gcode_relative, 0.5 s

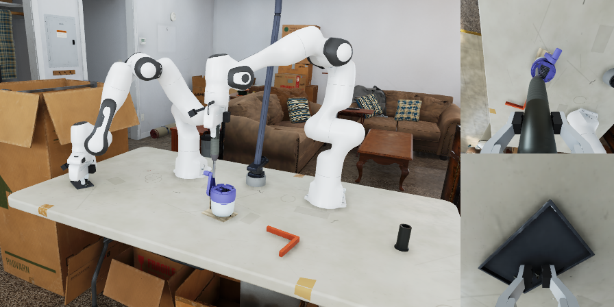R 433 -716 17, -1 0 -100, -94 -34 1, 11. L 433 -20 350, 1 0 -100, -98 -19 -1, 33. Camera 1617 576 662, -87 -39 -28, -42 91 4

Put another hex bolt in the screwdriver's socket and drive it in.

T1 G91 G1 X0.0 Y0.0 Z0.0 A0.0 B0.0 C0.0 S4.8
T2 G91 G1 X0.0 Y0.0 Z0.0 A0.0 B0.0 C0.0 S20.2
